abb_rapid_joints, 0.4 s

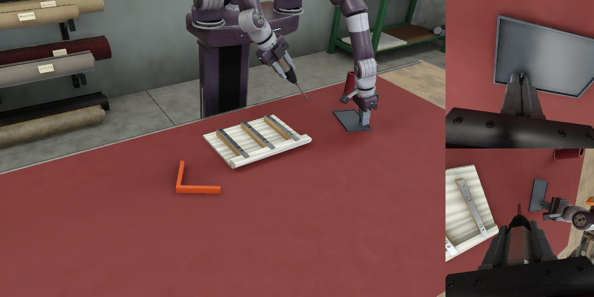R joints 5 24 20 111 67 40 -64, 438 -85 999, 14 59 -80, -5 81 59, 33. L joints -2 71 12 67 -24 30 95, 556 220 778, 6 20 -98, -95 30 0, 6. Torso joints 751. Base. Camera 1409 -864 1543, -71 39 -58, 48 88 1
T_ROB_R: MoveAbsJ [4.5,23.9,20.2,111.0,67.0,40.4,-63.8], vmax, fine, tool0;
T_ROB_R: g_MoveTo 33.3;
T_ROB_L: MoveAbsJ [-1.7,70.8,11.8,66.7,-24.5,29.5,95.5], vmax, fine, tool0;
T_ROB_L: g_MoveTo 6.0;
Set_torso [751.0];
Set_base [0.0,0.0,0.0];

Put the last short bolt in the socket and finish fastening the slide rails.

T_ROB_R: MoveAbsJ [4.6,23.8,20.2,111.1,67.0,40.6,-63.8], vmax, fine, tool0;
T_ROB_R: g_MoveTo 0.0;
T_ROB_L: MoveAbsJ [-1.8,70.7,11.9,66.8,-24.5,29.5,95.6], vmax, fine, tool0;
T_ROB_L: g_MoveTo 3.0;
Set_base [-0.1,0.0,0.0];
